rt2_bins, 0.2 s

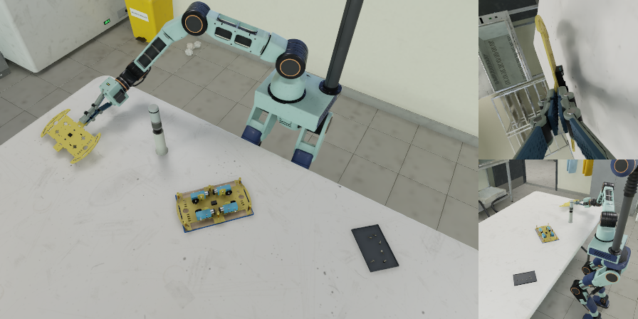R 524 -597 832, 94 -14 -30, -29 7 -95, 2. Base. Camera 1087 396 1830, -55 -31 -77, -52 85 3

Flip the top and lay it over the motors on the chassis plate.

0 127 142 155 147 138 128 255 128 128 128
